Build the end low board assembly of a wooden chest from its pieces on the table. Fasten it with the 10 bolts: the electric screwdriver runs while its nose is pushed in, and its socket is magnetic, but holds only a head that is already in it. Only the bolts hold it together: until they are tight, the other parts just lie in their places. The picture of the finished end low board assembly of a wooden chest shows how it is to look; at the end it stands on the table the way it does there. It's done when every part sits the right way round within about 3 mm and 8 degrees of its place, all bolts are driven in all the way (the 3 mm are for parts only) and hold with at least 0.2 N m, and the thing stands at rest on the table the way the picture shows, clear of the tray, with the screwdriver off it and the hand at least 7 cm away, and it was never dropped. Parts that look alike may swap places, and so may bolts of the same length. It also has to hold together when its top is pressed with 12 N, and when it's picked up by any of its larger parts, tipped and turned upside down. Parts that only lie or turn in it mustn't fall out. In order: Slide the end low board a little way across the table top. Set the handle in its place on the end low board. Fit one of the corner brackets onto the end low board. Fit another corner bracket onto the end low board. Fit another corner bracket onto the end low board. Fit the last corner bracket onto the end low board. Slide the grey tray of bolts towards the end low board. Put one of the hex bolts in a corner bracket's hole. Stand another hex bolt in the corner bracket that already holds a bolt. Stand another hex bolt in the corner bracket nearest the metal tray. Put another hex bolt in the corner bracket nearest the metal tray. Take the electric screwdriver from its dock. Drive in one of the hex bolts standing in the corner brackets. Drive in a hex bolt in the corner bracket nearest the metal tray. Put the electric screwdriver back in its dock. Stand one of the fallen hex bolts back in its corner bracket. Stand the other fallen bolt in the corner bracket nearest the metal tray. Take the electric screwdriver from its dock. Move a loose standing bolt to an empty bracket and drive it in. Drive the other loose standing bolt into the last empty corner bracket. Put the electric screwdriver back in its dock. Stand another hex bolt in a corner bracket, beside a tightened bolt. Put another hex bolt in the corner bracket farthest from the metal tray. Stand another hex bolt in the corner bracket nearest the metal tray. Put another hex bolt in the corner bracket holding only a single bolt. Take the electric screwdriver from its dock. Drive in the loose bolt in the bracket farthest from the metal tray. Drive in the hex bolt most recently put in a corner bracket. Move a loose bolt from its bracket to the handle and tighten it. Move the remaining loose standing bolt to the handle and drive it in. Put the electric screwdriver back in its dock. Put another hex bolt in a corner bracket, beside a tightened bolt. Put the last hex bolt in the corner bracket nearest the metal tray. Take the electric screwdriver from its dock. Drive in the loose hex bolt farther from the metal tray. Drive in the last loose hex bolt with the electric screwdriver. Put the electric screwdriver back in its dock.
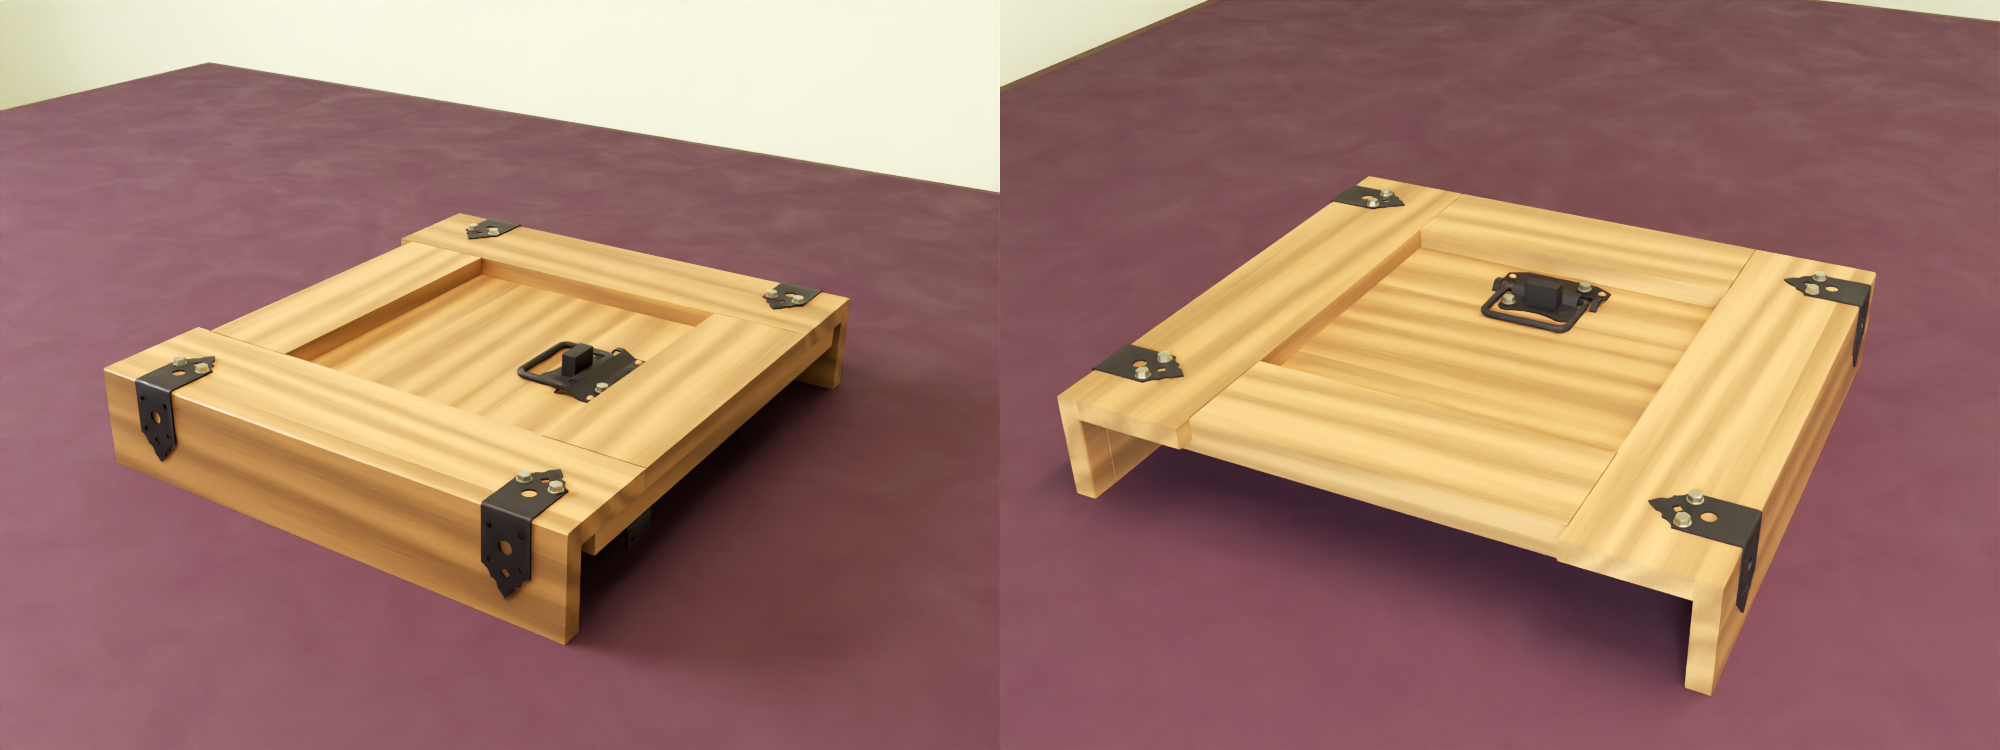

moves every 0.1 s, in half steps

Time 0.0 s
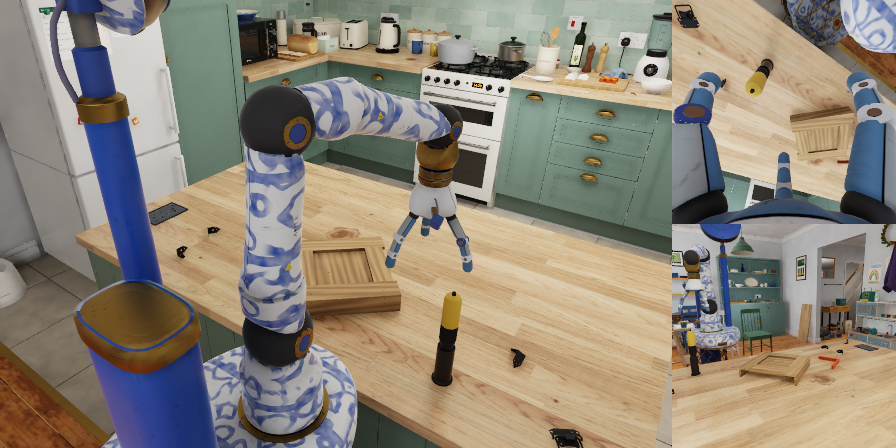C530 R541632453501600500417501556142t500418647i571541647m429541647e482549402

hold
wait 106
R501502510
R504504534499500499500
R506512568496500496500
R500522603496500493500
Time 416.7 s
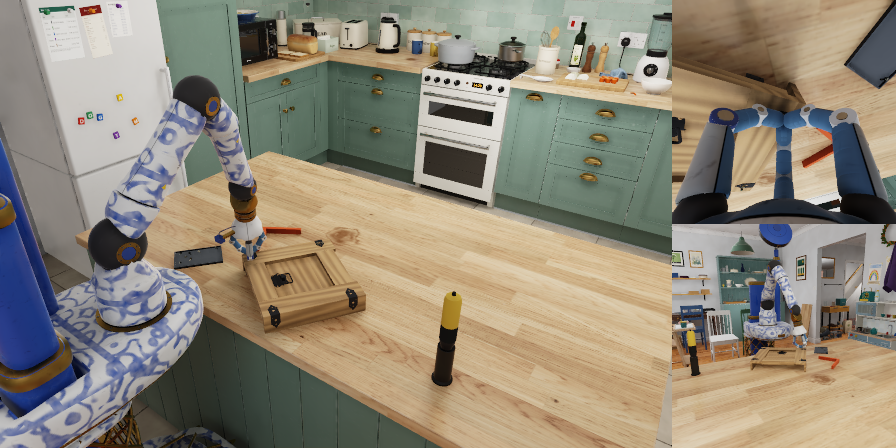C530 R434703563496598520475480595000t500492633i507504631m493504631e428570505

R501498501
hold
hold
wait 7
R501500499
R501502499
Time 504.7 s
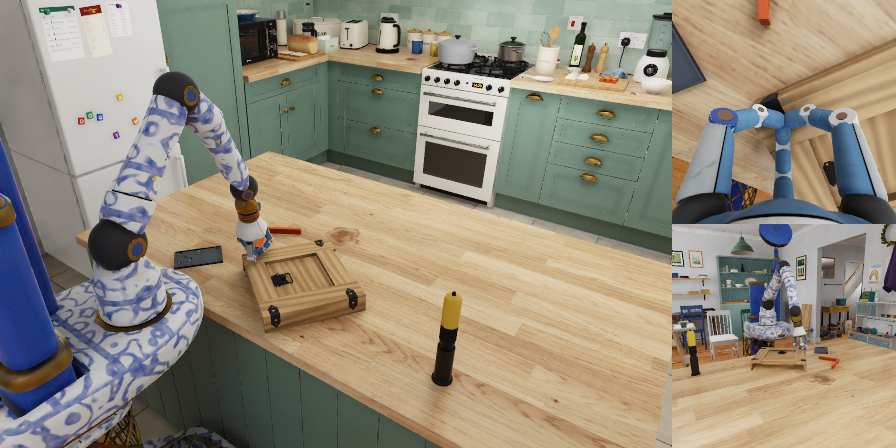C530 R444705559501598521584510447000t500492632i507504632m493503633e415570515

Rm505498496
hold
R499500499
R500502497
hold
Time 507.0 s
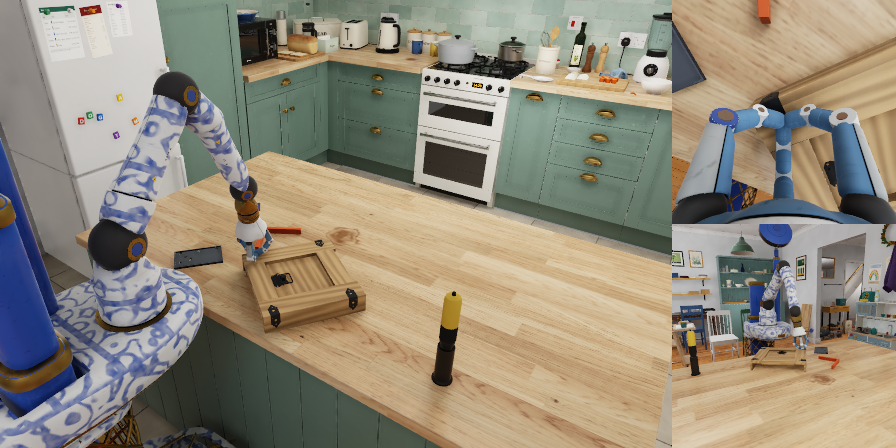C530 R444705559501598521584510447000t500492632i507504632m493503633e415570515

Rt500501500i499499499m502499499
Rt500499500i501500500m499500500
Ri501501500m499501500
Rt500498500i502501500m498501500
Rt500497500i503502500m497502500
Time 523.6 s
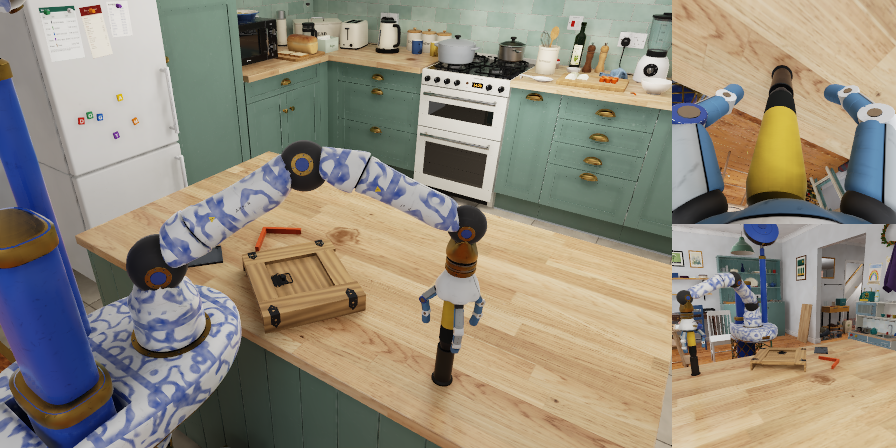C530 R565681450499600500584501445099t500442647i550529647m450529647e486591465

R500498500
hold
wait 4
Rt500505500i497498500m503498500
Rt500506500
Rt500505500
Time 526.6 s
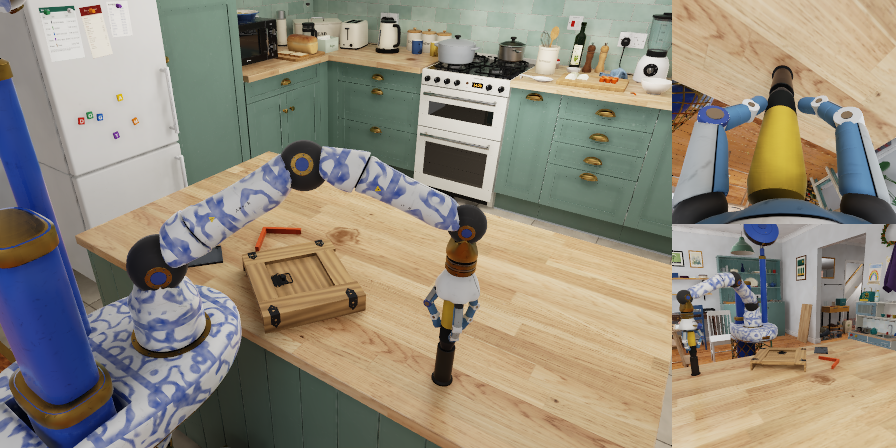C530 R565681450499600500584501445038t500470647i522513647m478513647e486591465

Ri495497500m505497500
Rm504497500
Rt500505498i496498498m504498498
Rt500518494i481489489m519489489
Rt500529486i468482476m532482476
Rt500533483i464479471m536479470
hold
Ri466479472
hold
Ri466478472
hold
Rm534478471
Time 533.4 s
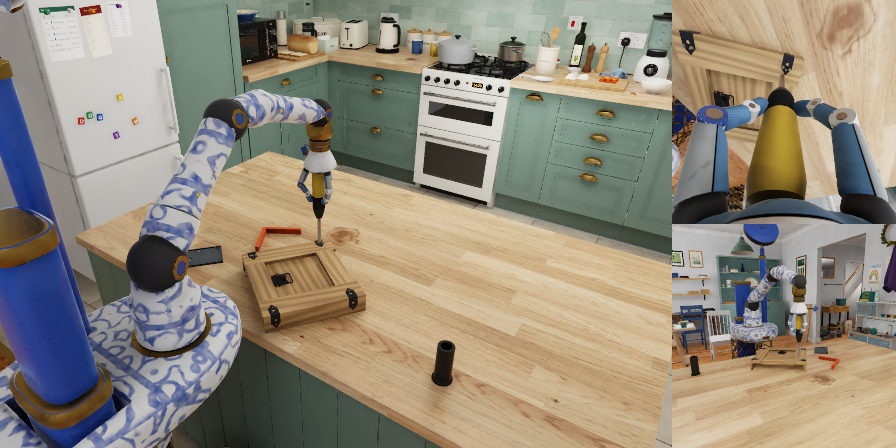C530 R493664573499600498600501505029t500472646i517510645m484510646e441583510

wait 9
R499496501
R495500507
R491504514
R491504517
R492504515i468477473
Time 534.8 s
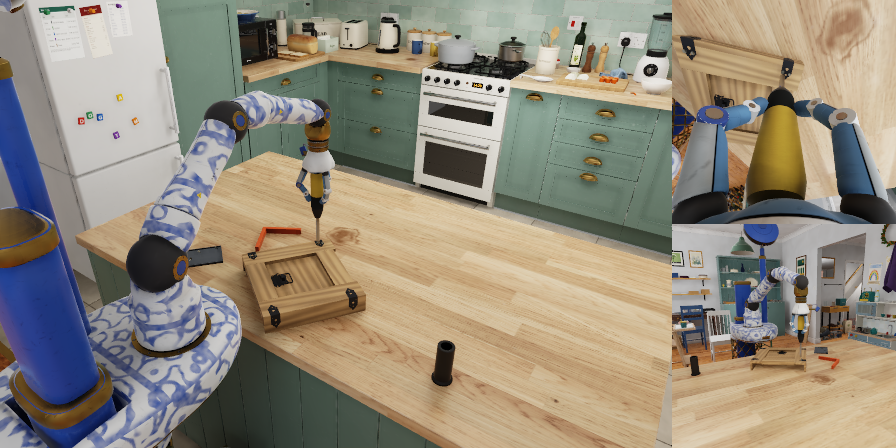C530 R491665576499600498600501505029t500472646i517510645m484510646e441585511

R497506508
R497506503
R499502499
hold
hold
hold
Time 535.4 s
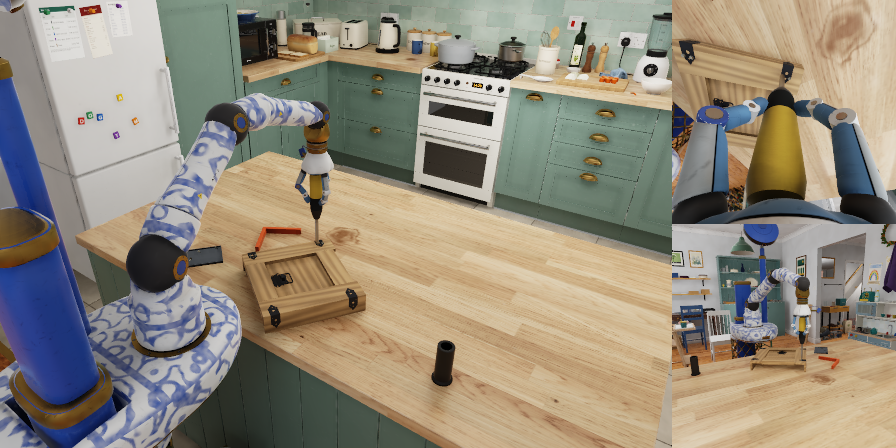C530 R491666577499600498600501505029t500472646i517510645m484510646e441586512

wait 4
Ri469477473
R500498500
R500500500
hold
R499500499
R499502499
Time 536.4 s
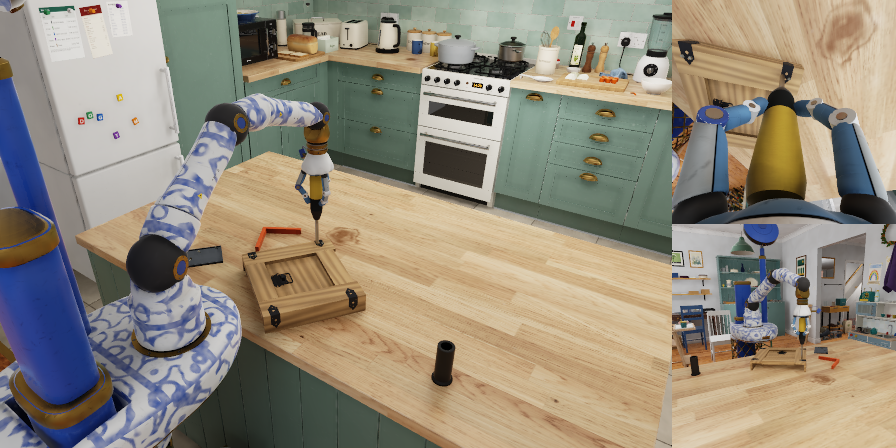C530 R491667577499600498600501505029t500472646i517510645m484510646e441586512

R500496500m531475472
R500496500
hold
Ri469477474
hold
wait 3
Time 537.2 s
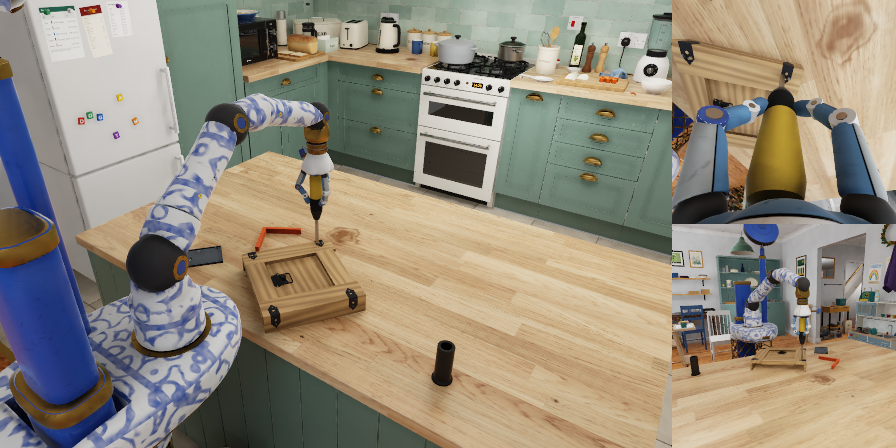C530 R491667577499600498600501505029t500472646i518510645m484510646e441586512

R500500497m530475472
R500504497
R500506497
hold
hold
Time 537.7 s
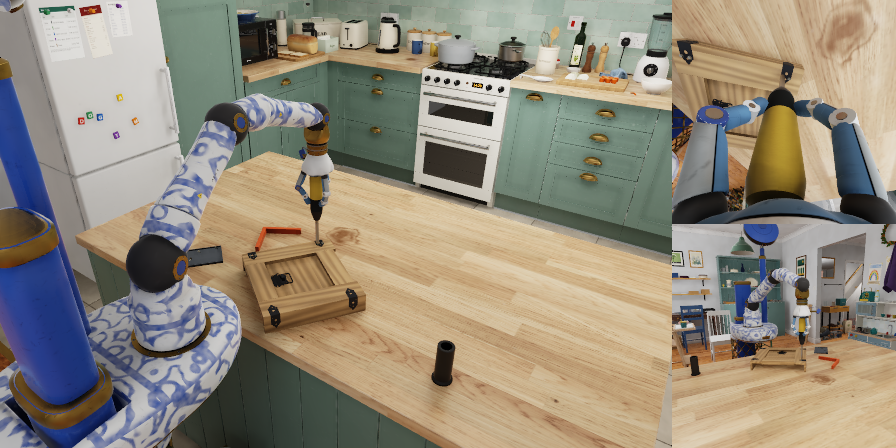C530 R491667577499600499600501505029t500472646i518510645m484510645e441586512

R499504499
R499506499
R500506497
R501504499
hold
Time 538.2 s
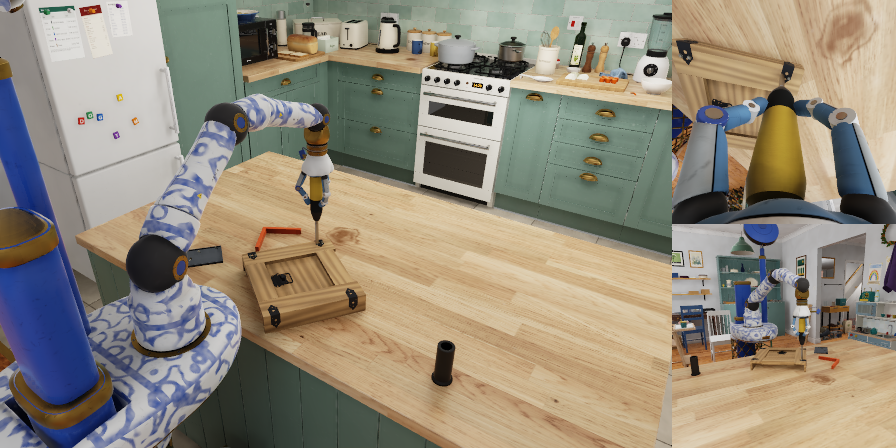C530 R491668577499600499600501505029t500471646i518510645m484510645e441586512

R500504500
hold
R499504501
hold
R499506499
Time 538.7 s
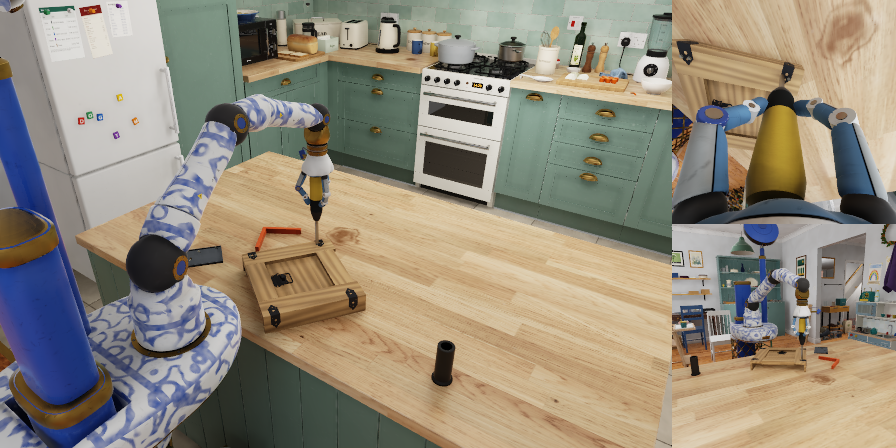C530 R491668577499600499600501505029t500471646i518510645m484510645e441586512

hold
R500504497
R500504497
hold
R500506500
hold
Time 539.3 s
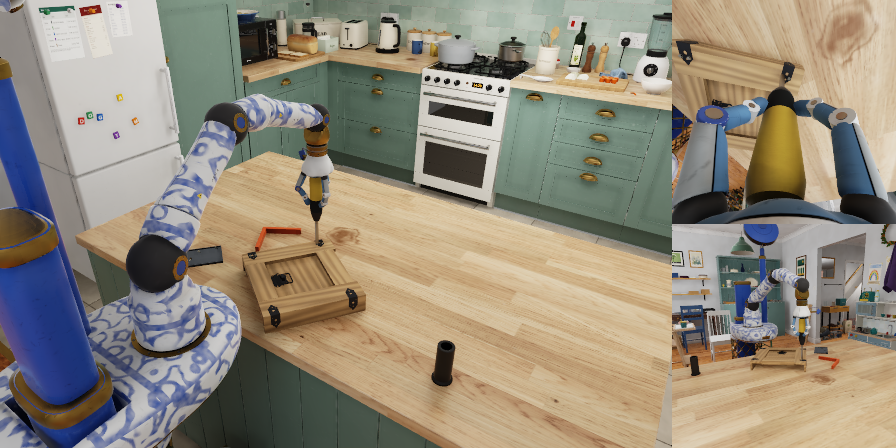C530 R491668577499600499600501505029t500471646i518510645m484510645e441586512

Rm529474472
hold
Rm529474473
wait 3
R500506497
hold
R500506500
R500506500
hold
Ri470478475
hold
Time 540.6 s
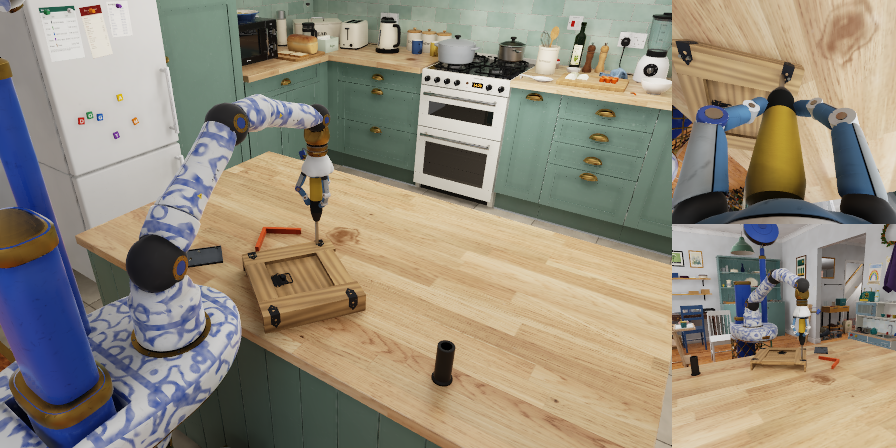C530 R491668577499600499600501505029t500471646i518510645m484509645e441586512

hold
hold
hold
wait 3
Ri470477475e520496489
hold
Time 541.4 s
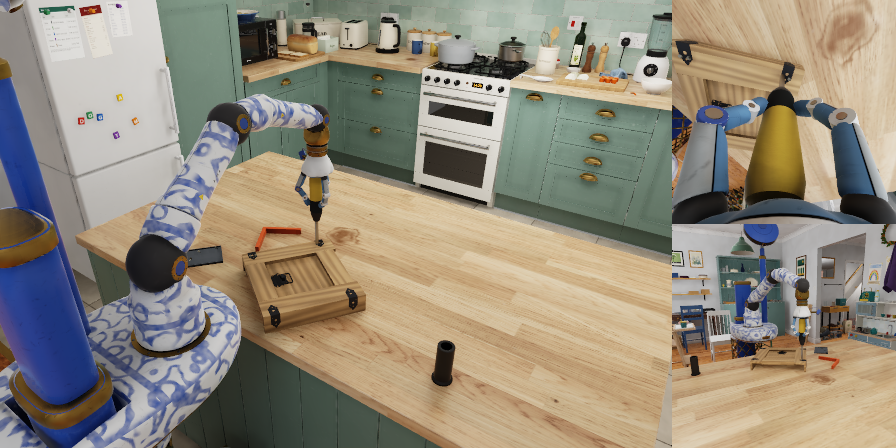C530 R491668577499600499600501505029t500471646i518510645m484509645e442586511

R500506497
R497506497
R497506497
R499506496
R500506494
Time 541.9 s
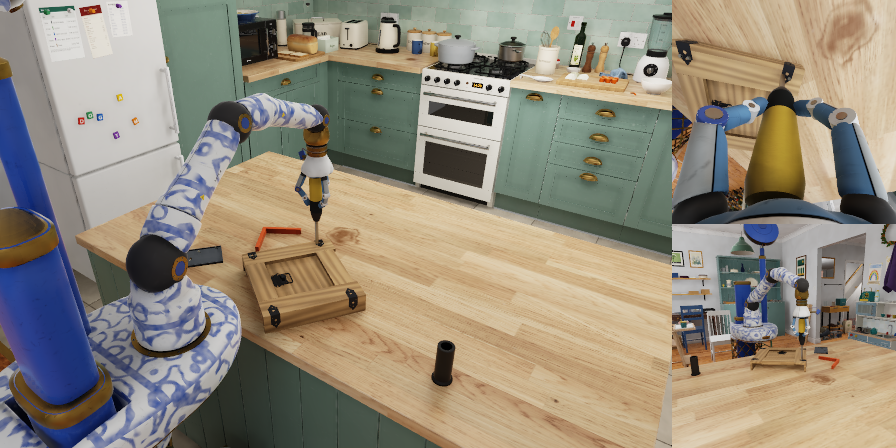C530 R491668577499600499600501505029t500471646i518510645m484509645e443585510

R502506496
R503506497
R503506497
R504506499m528474473
hold
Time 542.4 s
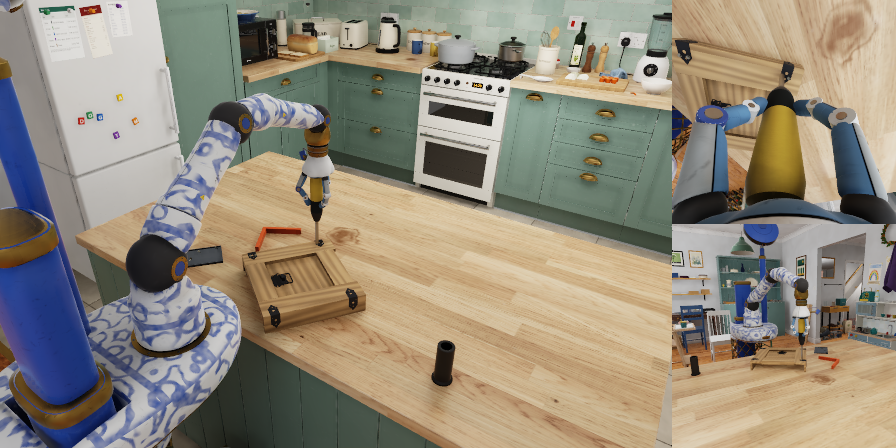C530 R491668577499600500600501505029t500471646i518509645m484509645e443585510

R503508500
R501506501
R500506503
R499506501
R497506500
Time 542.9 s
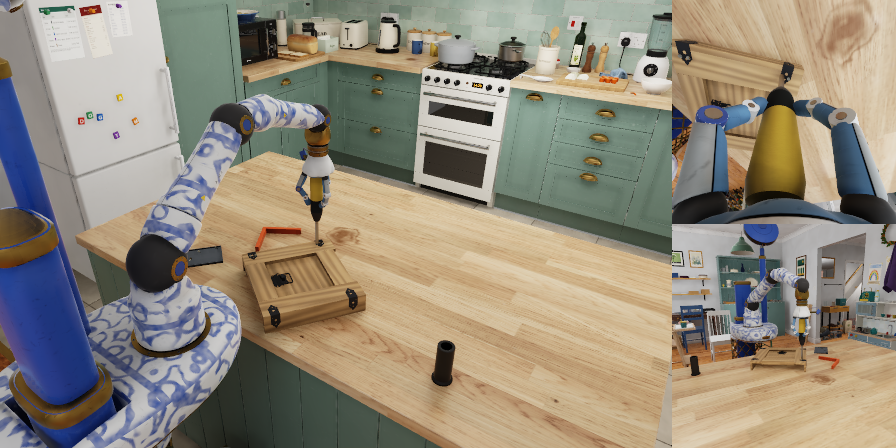C530 R491668577499600499600501505029t500471646i518509645m483509645e444586511

R497506500
R499506499
R500506497
R502506496
hold
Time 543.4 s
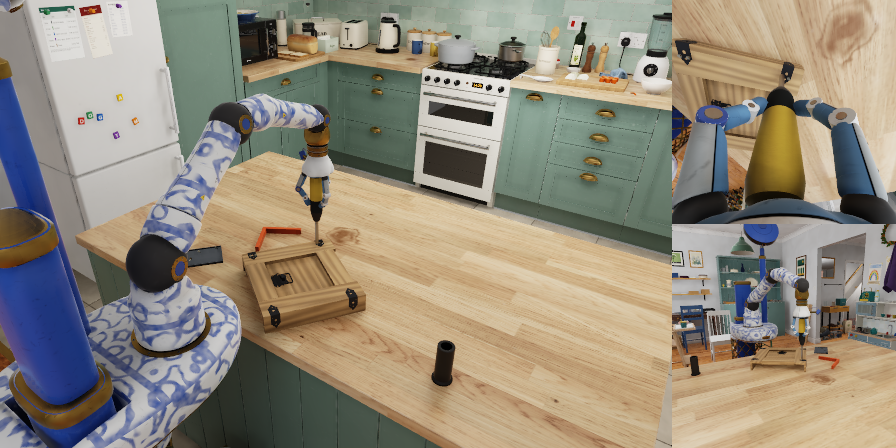C530 R491668577499600499600501505029t500471646i518509645m484509645e443585511

hold
hold
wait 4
Re506502497
Rm528475474
R500506494i471477475
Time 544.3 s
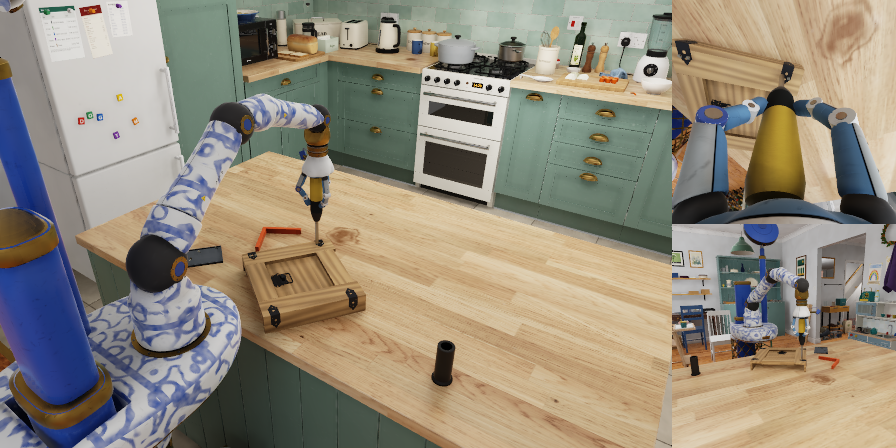C530 R491668577499600499600501505029t500471646i518509645m484509645e444585510

R500506492
R502506493
R504506496
R504506502
R503506503
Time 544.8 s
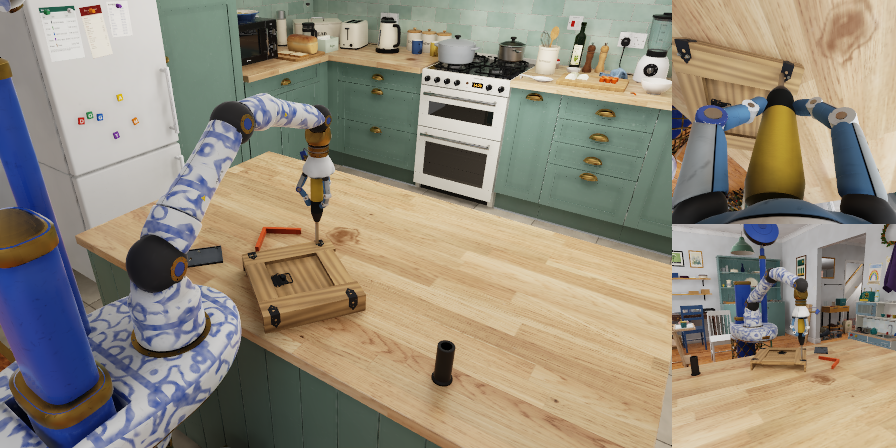C530 R492668576499600500600501505029t500470646i518509645m484509645e445585510

R500506503
R498508504
R497506503
R496506501
R494506500i471478476m527474474
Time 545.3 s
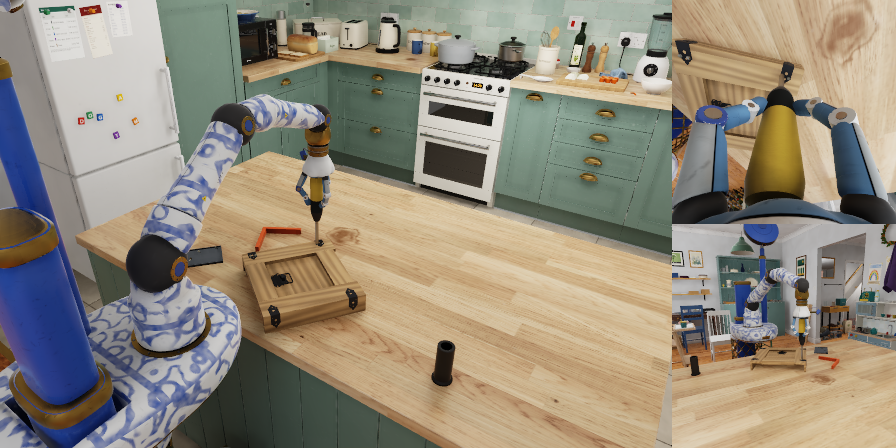C530 R491668577499600499600501505029t500471646i518509645m484509645e445586510

R493506498
R494506497
R496506493
R499506493
R502506493
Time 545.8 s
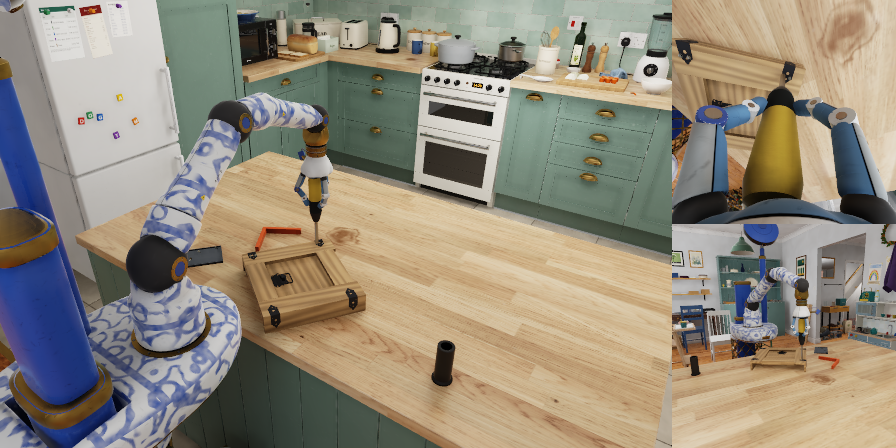C530 R490668576500600499600500505029t500471646i518509645m484509645e443584510

R503506497
R503506500
R501506501
hold
R501506499
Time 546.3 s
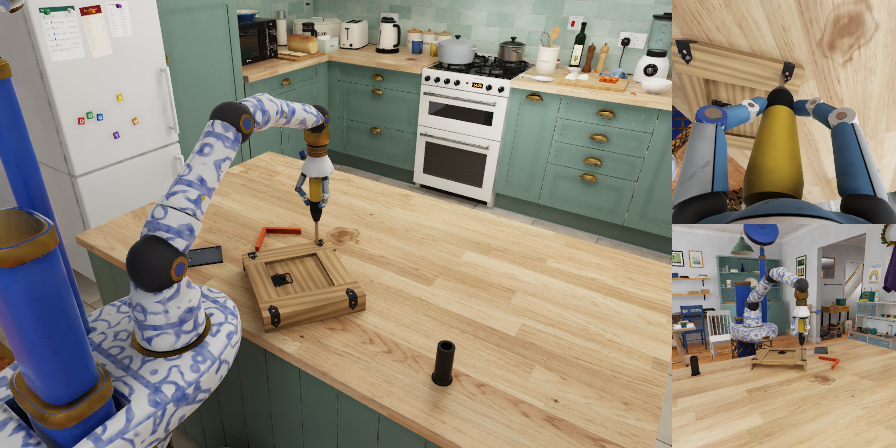C530 R491668576499600499600501505029t500470646i518509645m483508645e444585510

hold
hold
hold
hold
hold
hold
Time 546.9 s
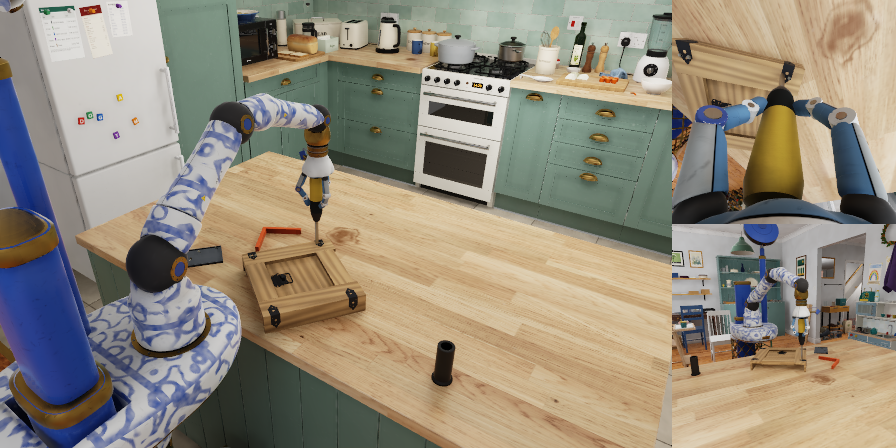C530 R491668576499600499600501505029t500470646i518509645m483508645e444585510

hold
R499502499
R497498500
R497494500
R499492499
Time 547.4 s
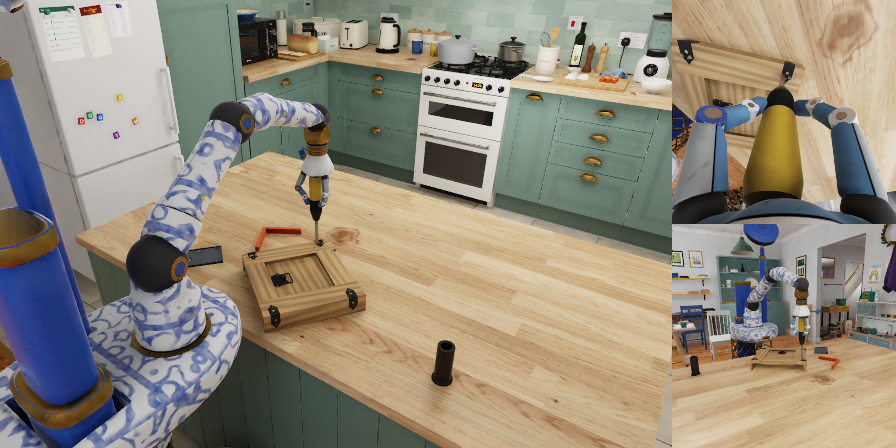C530 R491667577499600499600501505029t500470646i518509645m483508645e444584510

R500488500497500497500
R500484500
R499484501
R500486500
R505490490
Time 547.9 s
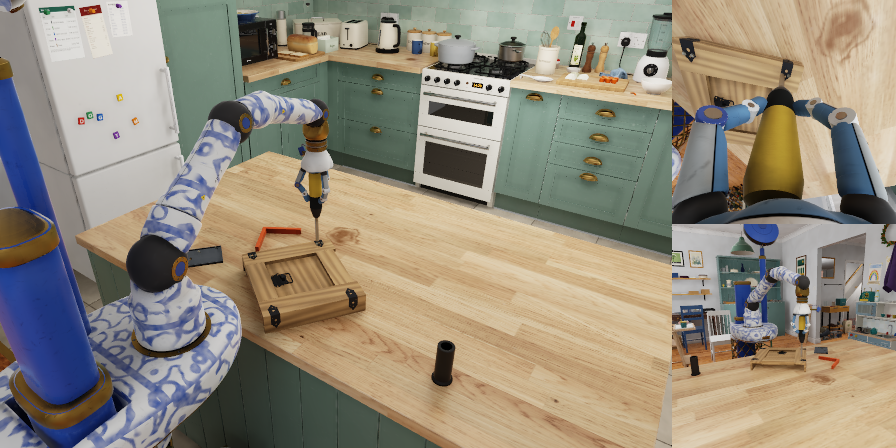C530 R491665576500600498600500505029t500470646i518509645m483508645e443584510

R514494479m527475475
R512496481
R505496490
hold
hold
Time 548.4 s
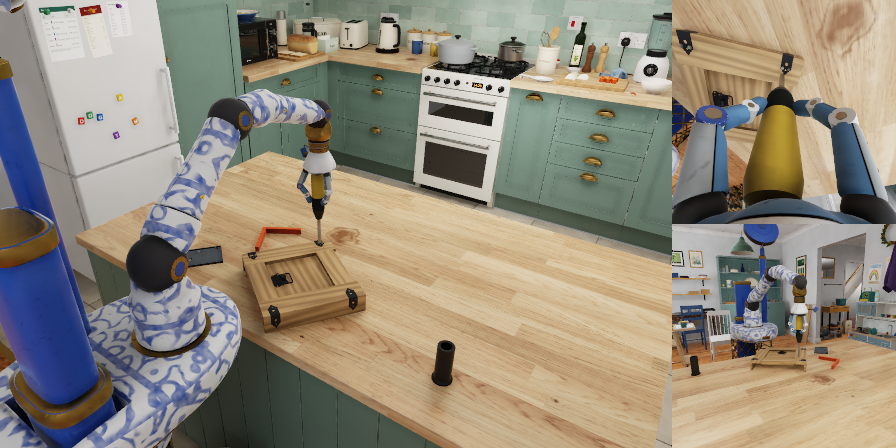C530 R493664574500600498600500505029t500470646i518509645m483508645e444582508

hold
hold
hold
Ri472477477
hold
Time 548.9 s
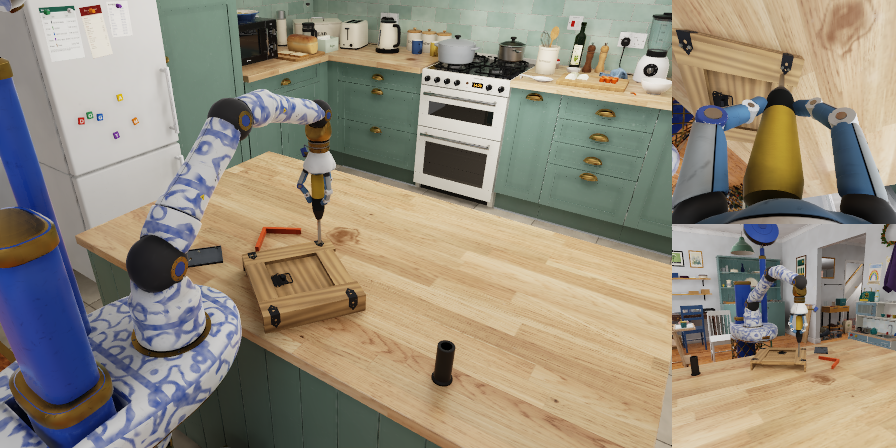C530 R493664574500600498600500505029t500470646i518509645m483508645e444582508

hold
hold
hold
hold
hold
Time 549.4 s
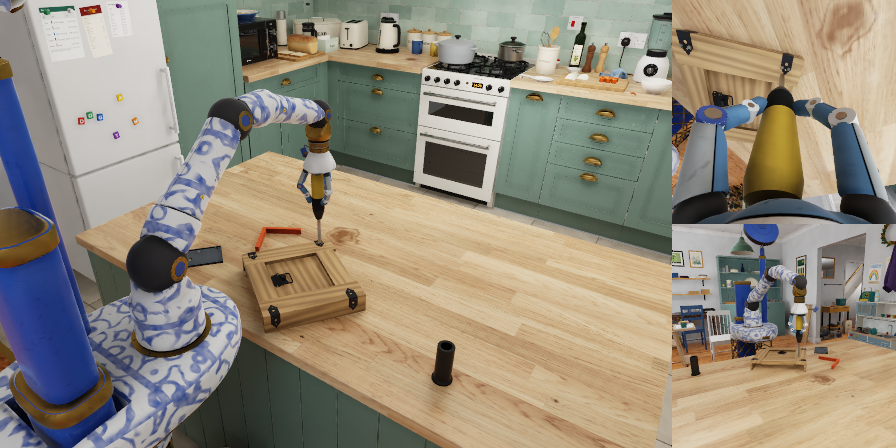C530 R493664574500600498600500505029t500470646i518509645m483508645e444582508

hold
hold
R497498506
R492498512
R489502515
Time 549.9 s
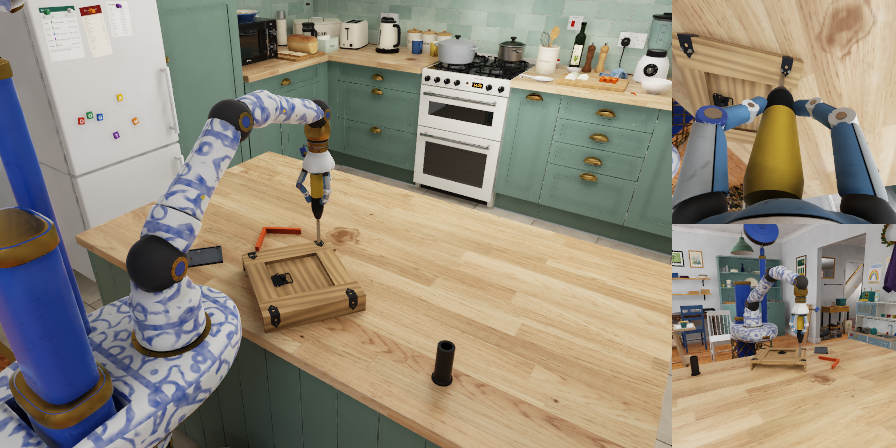C530 R492665575500600498600500505029t500470646i518509645m483508645e444583509

R492502512
R497504506
R499504501
hold
hold
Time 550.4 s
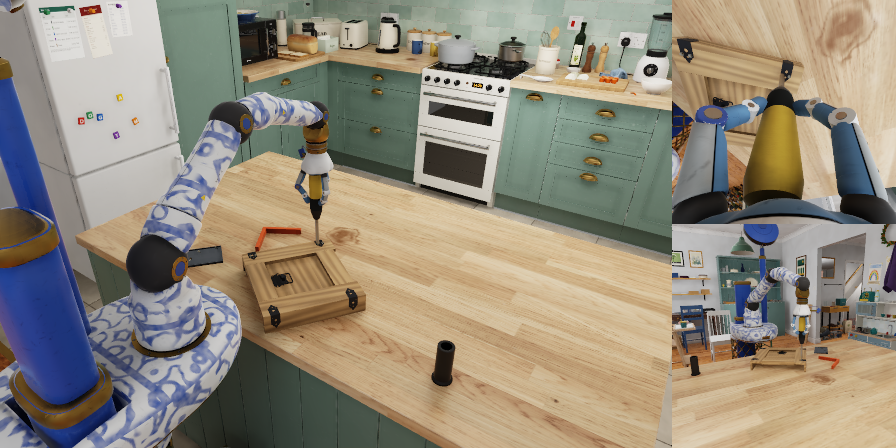C530 R491666577500600498600500505029t500470646i518509645m483508645e443585510

hold
hold
Ri473477477
hold
Rt500534482
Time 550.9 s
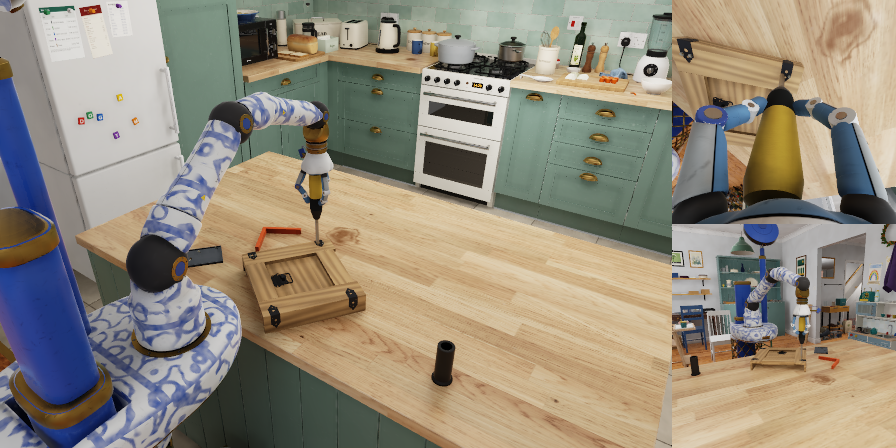C530 R491666577500600498600500505029t500470646i518509645m483508645e443585510

hold
R500498500
R500500500
hold
R499500499
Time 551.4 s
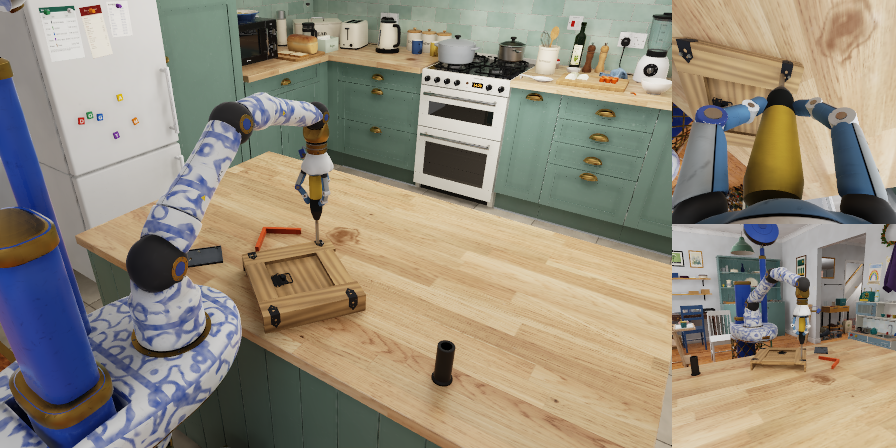C530 R491667577500600498600500505029t500470646i518509645m483508645e444585510

R500500500
R500500500
R500502500
R500496500
hold
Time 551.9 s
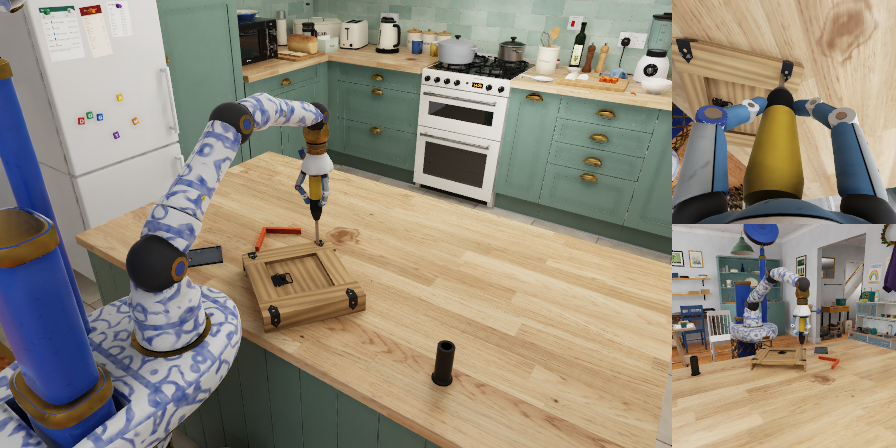C530 R491667577500600498600500505029t500470646i518509645m483508645e444585510

hold
hold
hold
hold
hold
